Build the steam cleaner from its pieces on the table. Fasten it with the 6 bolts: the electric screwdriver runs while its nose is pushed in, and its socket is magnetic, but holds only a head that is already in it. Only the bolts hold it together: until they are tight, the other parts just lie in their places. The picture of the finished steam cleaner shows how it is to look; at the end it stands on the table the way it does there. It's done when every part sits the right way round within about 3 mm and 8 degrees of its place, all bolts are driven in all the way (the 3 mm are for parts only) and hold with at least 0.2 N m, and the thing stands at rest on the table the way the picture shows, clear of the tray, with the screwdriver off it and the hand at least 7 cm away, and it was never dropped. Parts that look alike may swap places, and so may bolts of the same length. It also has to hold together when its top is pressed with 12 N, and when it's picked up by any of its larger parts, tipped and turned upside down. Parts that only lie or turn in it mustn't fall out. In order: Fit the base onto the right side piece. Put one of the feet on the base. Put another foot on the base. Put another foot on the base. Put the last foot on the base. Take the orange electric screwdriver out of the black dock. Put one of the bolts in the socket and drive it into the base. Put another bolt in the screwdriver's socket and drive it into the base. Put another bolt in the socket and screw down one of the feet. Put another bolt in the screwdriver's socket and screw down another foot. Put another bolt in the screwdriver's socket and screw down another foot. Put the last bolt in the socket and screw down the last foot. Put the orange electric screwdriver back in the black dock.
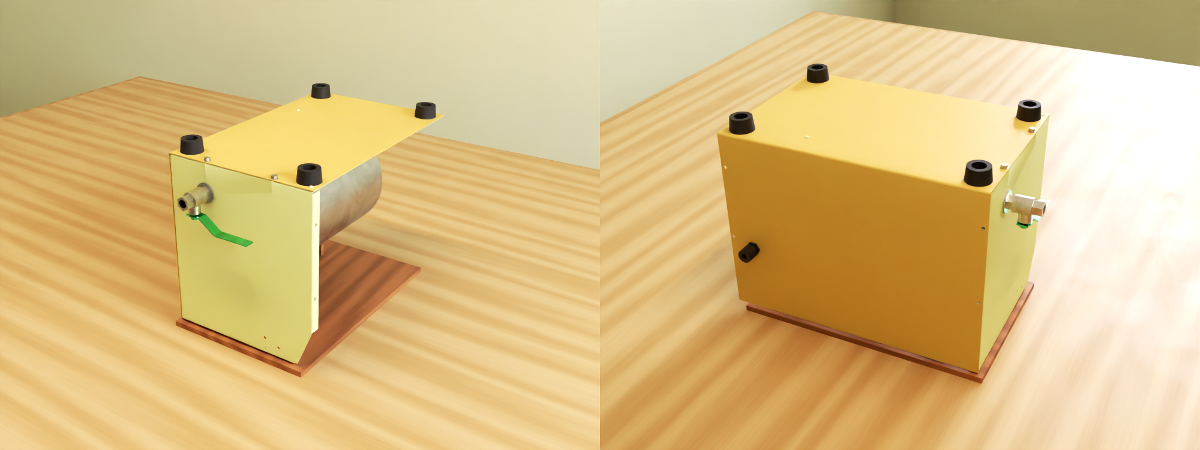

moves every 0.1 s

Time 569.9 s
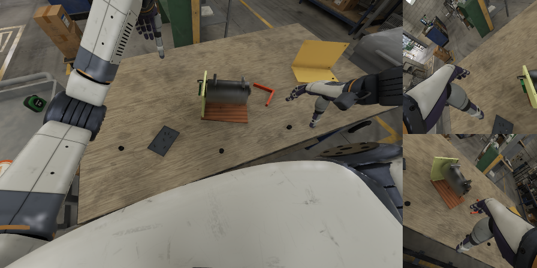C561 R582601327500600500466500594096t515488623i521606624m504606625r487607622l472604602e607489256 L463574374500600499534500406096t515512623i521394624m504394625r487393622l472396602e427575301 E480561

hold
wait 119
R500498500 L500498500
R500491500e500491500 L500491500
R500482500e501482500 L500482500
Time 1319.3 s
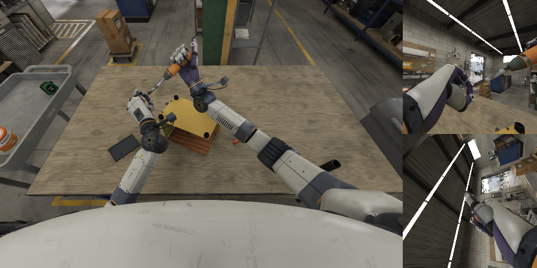C558 R478567381452412502483511598000t566595579i521535571m505530565r489528563l472541573e561614299 L443611364495537593567570476000t517458607i520448608m507455566r490458559l479459553e424637243 E500558

R508492502500500500500 L495507494498504502500
R511487498501499498500 L498507492495507504500
R510483492503497496500 L505504492493510506500
R510481485505496494500 L511502491492512508500
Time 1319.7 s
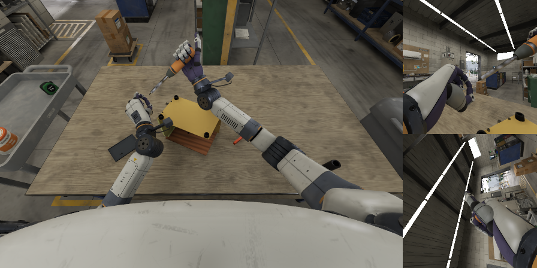C558 R482563380450413500482510598000t566595579i521535571m505530565r489528563l472541573e566613300 L443614361501543590561571466000t517458607i520448608m507455566r490458559l479459553e418635240 E500558

R508480480506496492500 L513503491491513509500
R506481476507496491500 L513503491490513509500
R505482476507495491500 L512502491490513508500
R505484476507495491500 L511502491491513508500
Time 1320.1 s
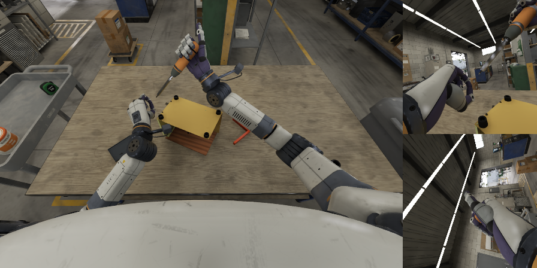C558 R484556371441420489477504597000t566595579i521535571m505530565r489528563l472541573e577609301 L448615358510555583545572447000t517458607i520448608m507455566r490458559l479459553e407631240 E500558

R506486477507495491500 L511503492491513508500e467481510
R506488477507495492500 L512503492491513508500
R506490478507495491500 L512502492490513508500
R506492478507495491500 L512502492490513508500
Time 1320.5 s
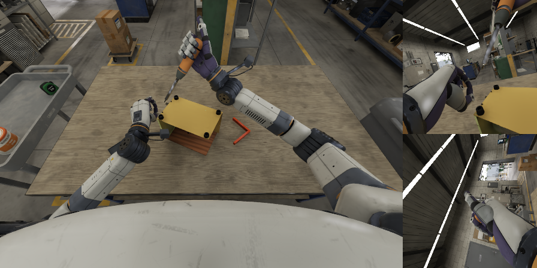C558 R486552362433429478470499596000t566595579i521535571m505530565r489528563l472541573e589603301 L453617354517566573526568432000t517458607i520448608m507455566r490458559l479459553e395623244 E500558

R506493477507495491500 L512502492490513508500
R506496477507495491500 L512502492491513508500
R505497477507495491500 L512502492491514509500
R505500477508495491500 L513501492490514509500
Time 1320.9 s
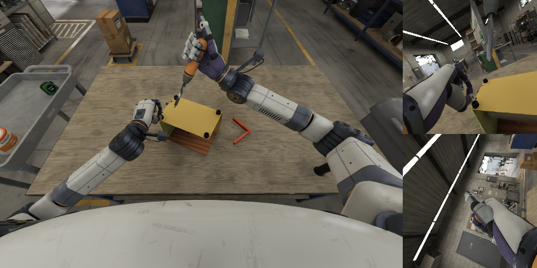C558 R488550353426441467464494593000t566595579i521535571m505530565r489528563l472541573e599594301 L458618350521577560505560420000t517458607i520448608m507455566r490458559l479459553e385615251 E500558

R505501476508495491500 L513501492490513508500
R506503476507496491500 L513502492490513508500
R506505475507495491500 L513503491491513508500
R505507476507495491500 L513503491491513508500
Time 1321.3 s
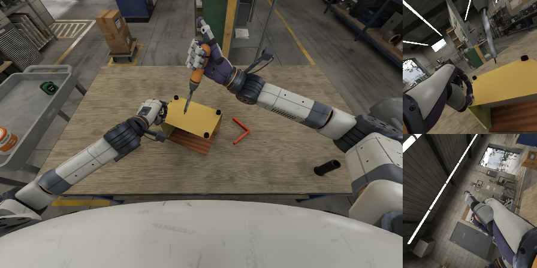C558 R490552342422453458457490590000t566595579i521535571m505530565r489528563l472541573e607585300 L464620347521587545484549414000t517458607i520448608m507455566r490458559l479459553e380607259 E500558

R505509477508495490500 L513503491490513508500
R505511477507495490500 L514503492490514508500
R506512477507495490500 L514503493490514509500
R505514477507495491500 L514503493490513509500
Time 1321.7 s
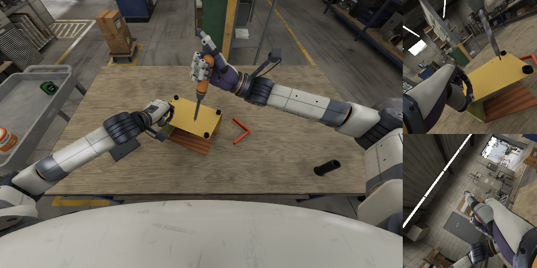C558 R492557333420468449450488586000t566595579i521535571m505530565r489528563l472541573e614577298 L469622343517594529463534414000t517458607i520448608m507455566r490458559l479459553e379602268 E500558

R504515478507495491500 L513503493490513508500
R503516479507495492500 L513503493491513508500
R503517482506496493500 L514503493491513508500
R502518486504497495500 L514503493491512507500
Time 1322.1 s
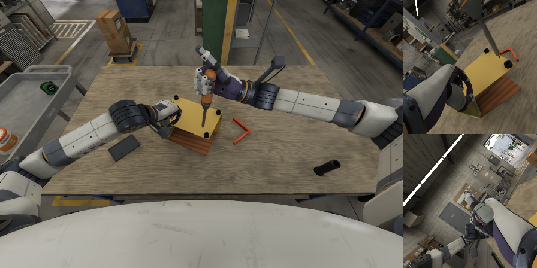C558 R493563325421479442444486582000t566595579i521535571m505530565r489528563l472541573e617572296 L473623340511598516447520418000t517458607i520448608m507455566r490458559l479459553e382599277 E500558

R502518492503498496500 L513503494492511507500
R501518496 L510503495493509506500
R500516499 L508501496494508505500
R500513499501500499500 L506501497495506504500
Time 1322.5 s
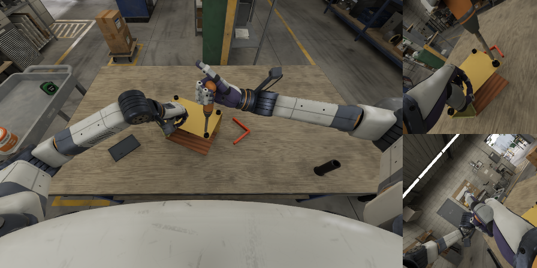C558 R494572322421484440442486580000t566595579i521535571m505530565r489528563l472541573e617574295 L478624337503600503433504426000t517458607i520448608m507455566r490458559l479459553e386598285 E500558

R500510500 L505500497496505503500e505495511
R500506500 L503500498498503502500
hold
R500500500501500499500
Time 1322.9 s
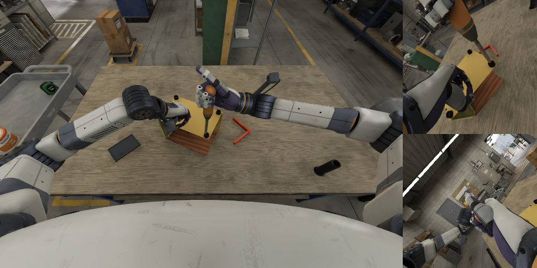C558 R494575322421485440442486580000t566595579i521535571m505530565r489528563l472541573e617575295 L479624336500600500430500429000t517458607i520448608m507455566r490458559l479459553e388596288 E500558

hold
R500499500
hold
hold
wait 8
